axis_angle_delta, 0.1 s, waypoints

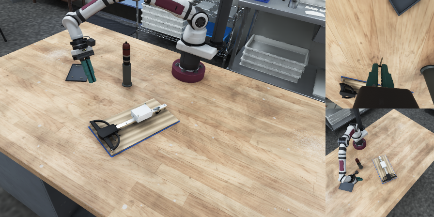R 397 -283 826, 14 43 -89, -98 20 -6, 6. Camera 1030 378 1448, -68 -33 -66, -50 86 8

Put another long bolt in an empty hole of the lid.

position: 1.0 3.3 0.7; rotation: 0.94 -0.28 0.20 7.5; gripper: 0.3
